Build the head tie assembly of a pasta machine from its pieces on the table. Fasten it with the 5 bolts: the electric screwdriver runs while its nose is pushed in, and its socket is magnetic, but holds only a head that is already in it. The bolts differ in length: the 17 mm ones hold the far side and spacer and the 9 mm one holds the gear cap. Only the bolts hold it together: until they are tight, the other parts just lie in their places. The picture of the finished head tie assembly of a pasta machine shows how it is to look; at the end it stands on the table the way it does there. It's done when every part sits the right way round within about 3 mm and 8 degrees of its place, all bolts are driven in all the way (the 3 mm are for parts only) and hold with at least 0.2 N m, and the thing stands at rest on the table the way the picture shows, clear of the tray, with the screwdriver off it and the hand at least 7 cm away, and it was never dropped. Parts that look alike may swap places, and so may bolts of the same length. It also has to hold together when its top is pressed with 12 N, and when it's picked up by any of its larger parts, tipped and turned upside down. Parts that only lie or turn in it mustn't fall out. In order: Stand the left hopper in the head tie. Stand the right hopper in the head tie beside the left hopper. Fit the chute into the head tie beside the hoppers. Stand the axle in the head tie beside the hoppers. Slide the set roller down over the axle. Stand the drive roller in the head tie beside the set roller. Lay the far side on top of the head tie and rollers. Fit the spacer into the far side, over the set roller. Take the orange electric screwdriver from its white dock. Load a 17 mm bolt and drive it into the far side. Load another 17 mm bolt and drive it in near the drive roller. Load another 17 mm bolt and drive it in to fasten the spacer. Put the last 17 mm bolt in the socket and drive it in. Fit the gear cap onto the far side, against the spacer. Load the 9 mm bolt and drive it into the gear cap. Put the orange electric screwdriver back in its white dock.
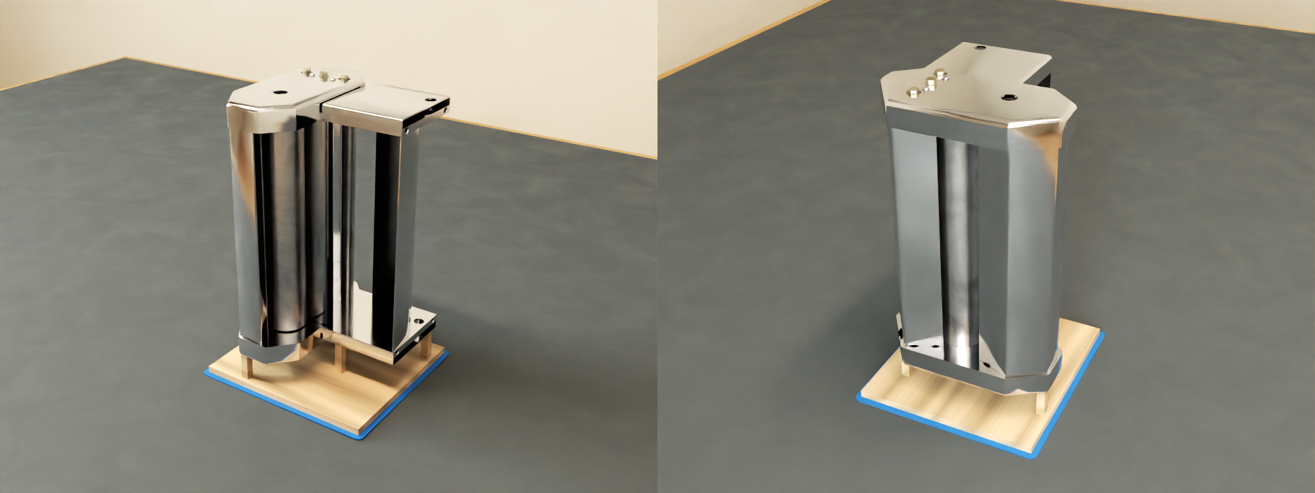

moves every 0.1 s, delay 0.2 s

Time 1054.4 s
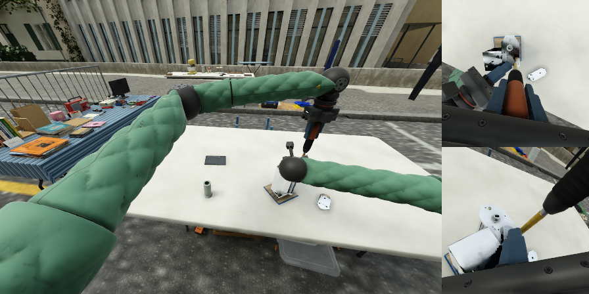C534 R589611380553549569578439484000e673575288 L594578381500600501599500513030e467535369

L499502498
hold
hold
hold
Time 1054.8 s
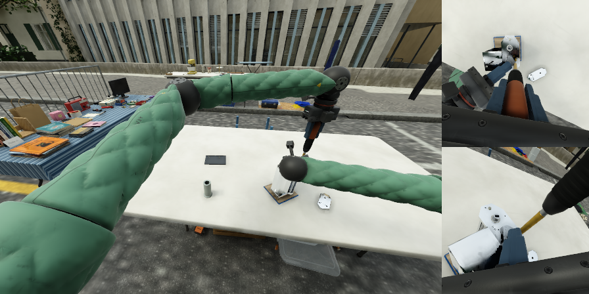C534 R589611380553549569578439484000e673575288 L594577381500600501599500512030e467531368

hold
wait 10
L499500499
L499498499
L499496499
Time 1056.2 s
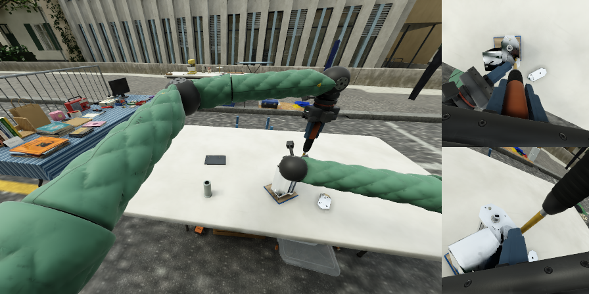C534 R589611380553549569578439484000e673575288 L594577381500600501599500512030e467531368

L499494499
L499494499
hold
hold
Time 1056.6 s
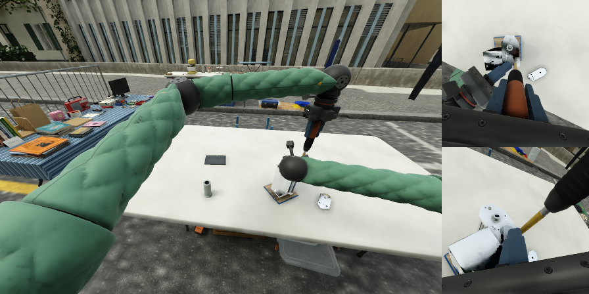C534 R589611380553549569578439484000e672575288 L594576381500600501599500512030e467530368

hold
hold
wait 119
L498492499
L498480499
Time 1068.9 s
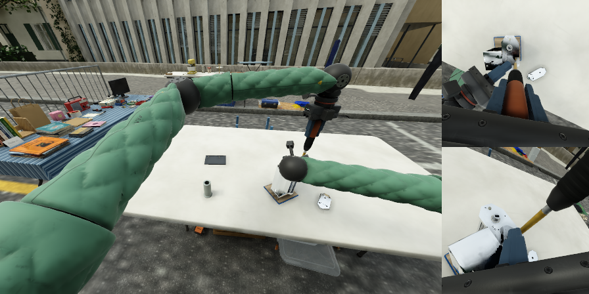C534 R589611380553549569578439484000e672575288 L594576381500600501599500512030e467530368

L496470501500501499500
L490469504501505498500
L481474509502511496500
L472480515503517493500
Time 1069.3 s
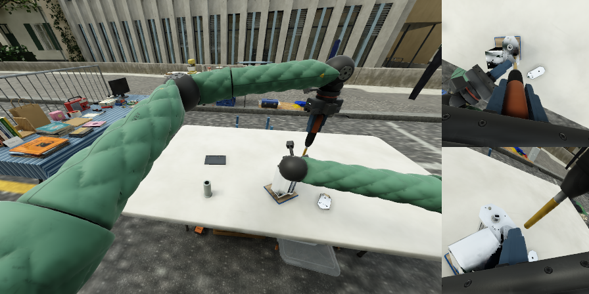C534 R589611380553549569578439484000e672575288 L593569381500600501599499511030e467526367

L463486521504520491500
L459489523505522490500
L457488523507524490500
L458487522509525491500
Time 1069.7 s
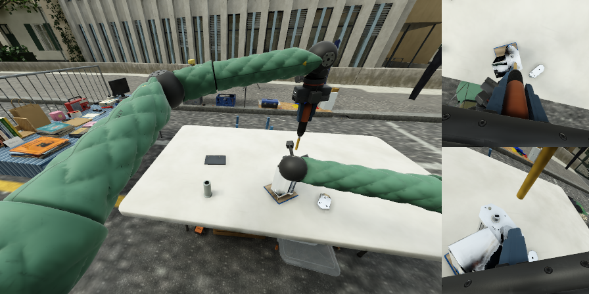C534 R589611380553549569578439484000e672575288 L582560388511599504599490488030e451526370

L458487522509524491500
L460488522510523491500
R499497498499500500500 L459489523511523491500
R497490496498500501500 L458486524512524492500
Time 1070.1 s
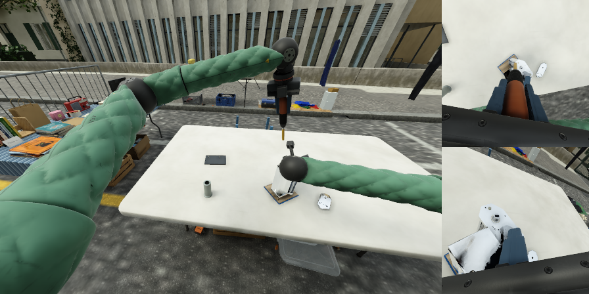C534 R589611380553549569578439484000e673575288 L564556398528596509585480451030e427532371

R492483491497500500500 L456485525513523492500
R486477486497499499500e496481511 L454485523515522492500
R481475489494496497500e494470516 L453486522515521492500
R481473498488491492500 L455487520515519493500
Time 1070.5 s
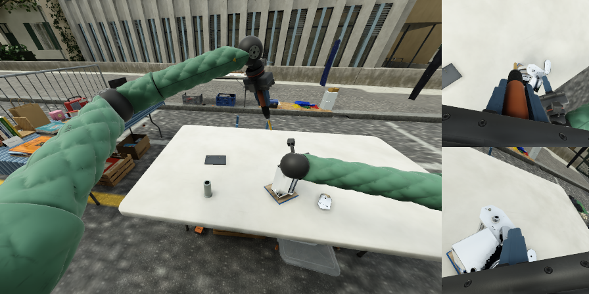C534 R588607378553551568578439485000e673574288 L546551409543589514559483421030e406540368

R480477509483486488500 L454492518513516495500
R477481518480482486500 L453496511508510497500
R474484524479480485514e480474528 L450499505504505498500
R469485529480479486506 L448500503
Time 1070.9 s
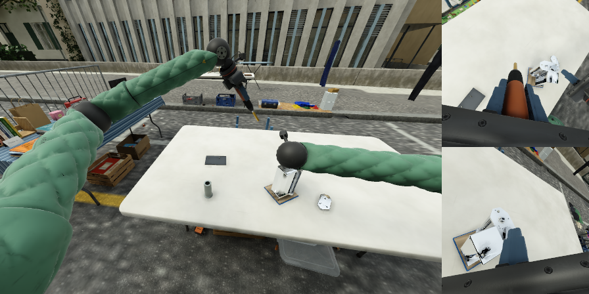C534 R580598377550557565571430507000e670562296 L526547419557581518533498405030e387548363

R465488531481479487505 L448499501
R464496532481479487500 L448500499
R465498535483478488505 L448497499
R465501535484478489500 L451498499
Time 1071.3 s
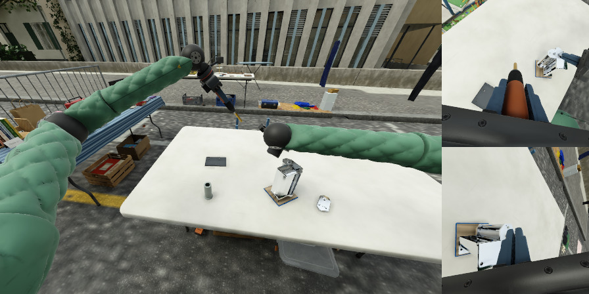C534 R568595390543567560546426549002e660553308 L504551421559579518528501404030e369554354

R464502536485478490500 L452499498
R464504535486479491500 L454497496
R464505535487479491504e461493528 L452496495
R465507535487478491500 L449496495e475506477
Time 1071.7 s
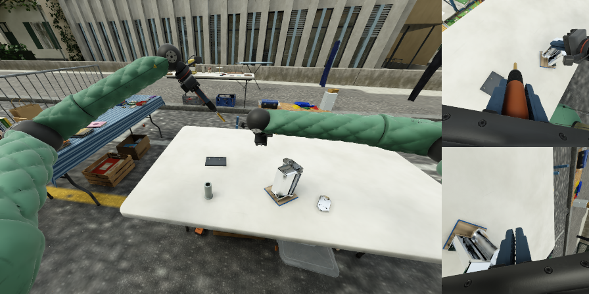C534 R552595406537575555513437577004e647547322 L482551421559579518528501404030e355556344

R467510533488478492500e462501524 L450496497
R467512532489478493500 L451494498e479500479
R468519530489478494503 L458498499
R469518531489477494500 L468493499
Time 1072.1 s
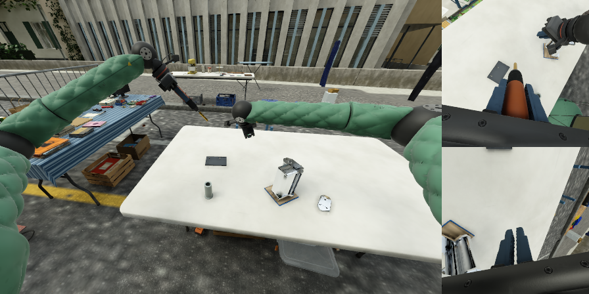C534 R537597422530581550478455586006e631541333 L459548420559579518528501404030e343557332

R470523529490477494500 L480498498
R471524528491477494500 L493498498
R472527529491476494500
R476530528492476495500 L501497498
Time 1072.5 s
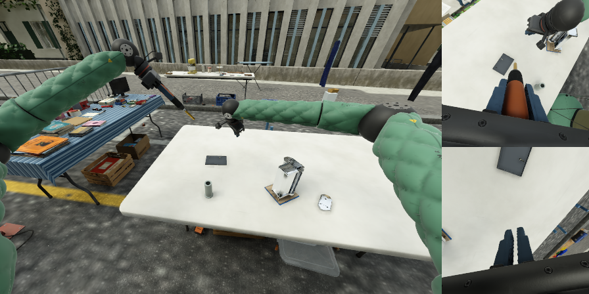C534 R523606437522587544445474579008e616543342 L445547420559579518528501404030e336555325

R477534526492476496500
R478537524493476496500 L501497498
R478541521493475496500
R481543516494476496500
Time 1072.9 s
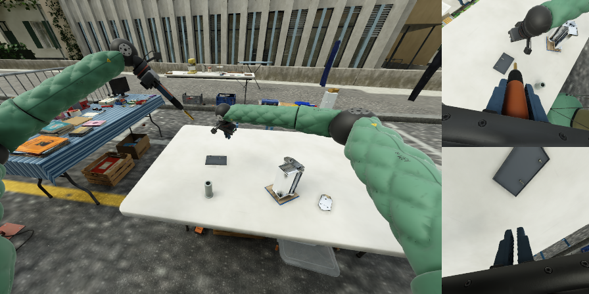C534 R511619450515591538418489557008e600550348 L444547420558579518528501404030e336555324

R485543512495478497500
R490537507496483499500
R494532503498488499500
R497529502499492499500
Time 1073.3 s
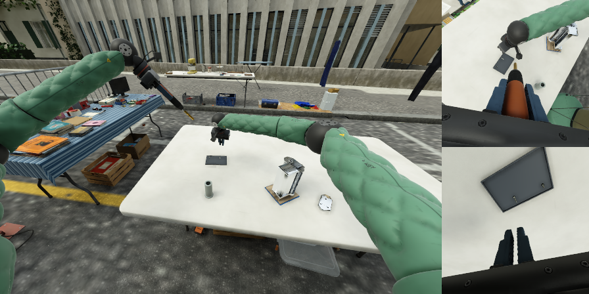C534 R502638458507594532403499525008e587561351 L444547420558579518528501404030e336555324

R498527501499495500500
R501520500500498500500
R502516499
R501509499
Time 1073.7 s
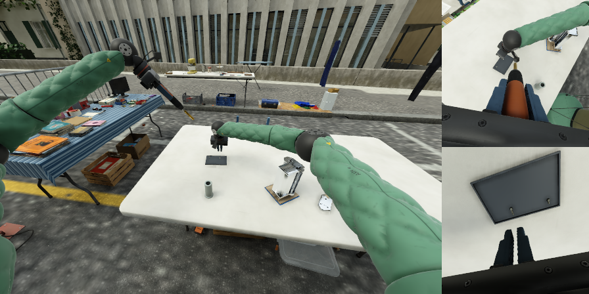C534 R500651460504595530401500511008e581570352 L444547420558579518528501404030e336555324

R501506498
R501504498
R501502499
R501500499
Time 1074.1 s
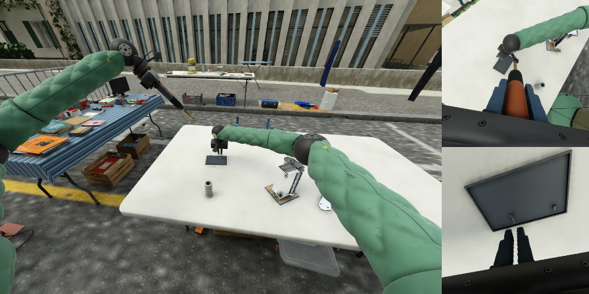C534 R500657460504595530401501511008e581573351 L444547420558579518528501404030e336555324

hold
hold
hold
hold
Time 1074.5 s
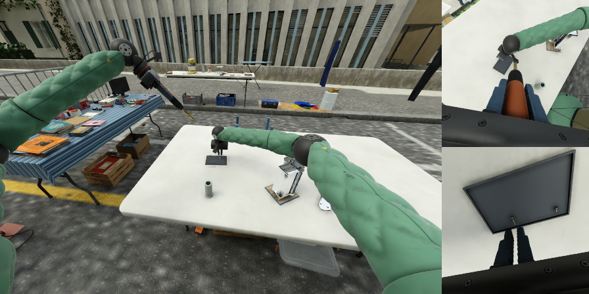C534 R500658461504595530401501511008e580573351 L444547420558579518528501404030e336555324

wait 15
R501499498
R501504498
R501509497500501500500
R500510497
R500507497
R500502498
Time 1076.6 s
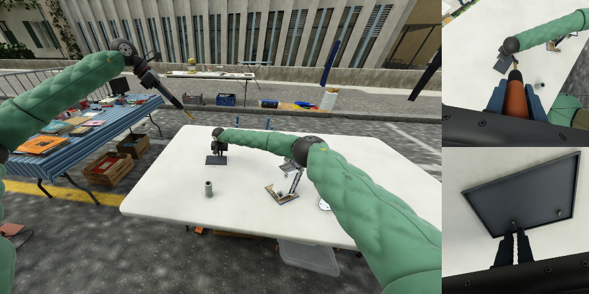C534 R500662460504595530401501512008e580575351 L444547420558579518528501404030e336555324

hold
hold
hold
hold
hold
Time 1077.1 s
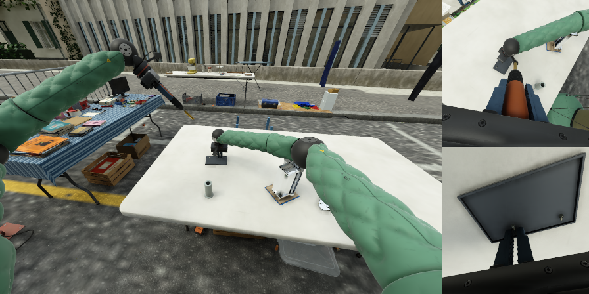C534 R500663460504595530401501512008e579576351 L444547420558579518528501404030e336555324

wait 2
R501499499
hold
R500500499
R500500499
R500500499
R501500499
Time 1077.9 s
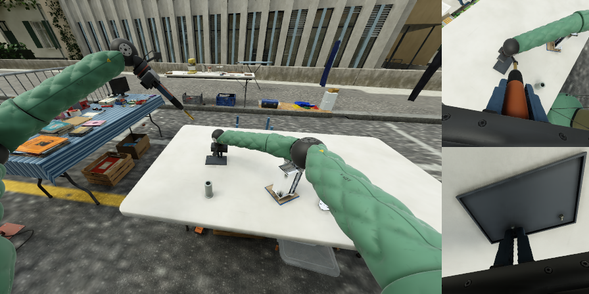C534 R500664460504595530401501511008e579576351 L444547420558579518528501404030e336555324

R501501498
R501502498
R501498498
hold
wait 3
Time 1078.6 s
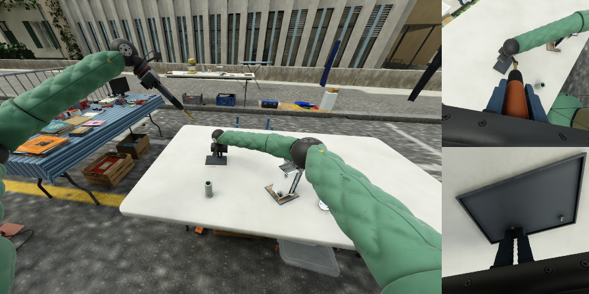C534 R500664460504595530401501511008e579577351 L444547420558579518528501404030e336555325

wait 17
R500498499500500500492
hold
hold
hold
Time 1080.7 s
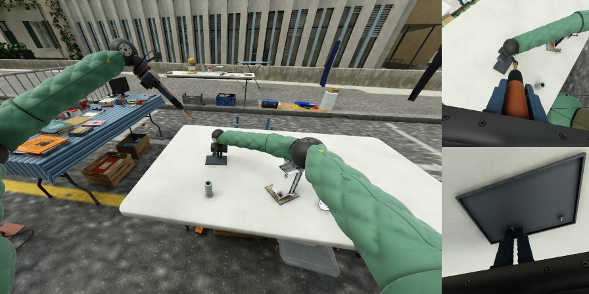C534 R500664460504595530401501511000e579576351 L444547420558579518528501404030e336555324

hold
hold
hold
hold
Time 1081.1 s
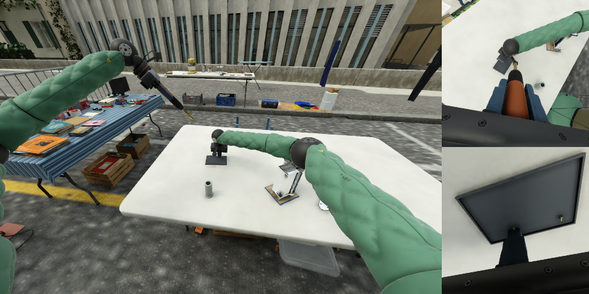C534 R500664460504595530401501512000e579577351 L444547420558579518528501404030e336555324

hold
hold
hold
hold
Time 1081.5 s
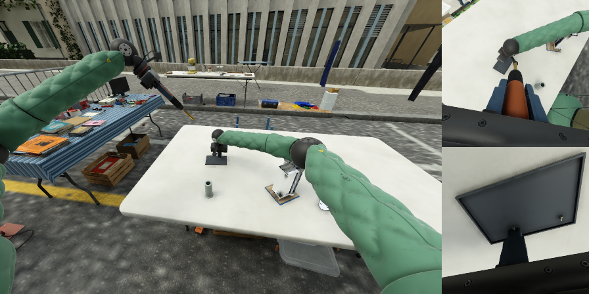C534 R500664460504595530401501511000e579577351 L444547420558579518528501404030e336555324

R501498498500500501514
R501498498500500501510
hold
hold
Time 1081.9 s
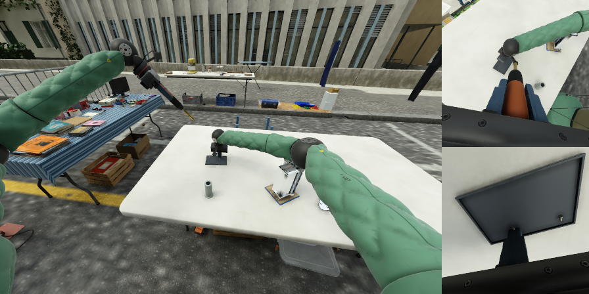C534 R500664460503595530401500512002e579577351 L444547420558579518528501404030e336555324

hold
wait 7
R500498499501500500497
hold
R501498499500500500506
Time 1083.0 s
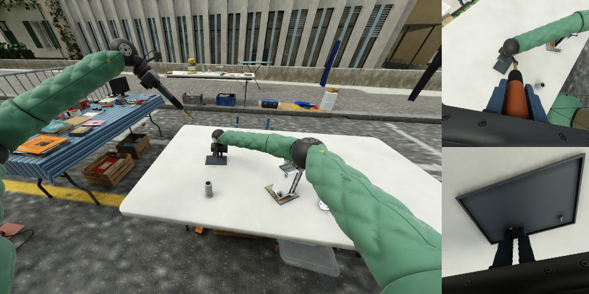C534 R500664460503595530401500511010e579577351 L444547420558579518528501404030e336555324

R501498498500500500497
hold
hold
R501498499500500500506
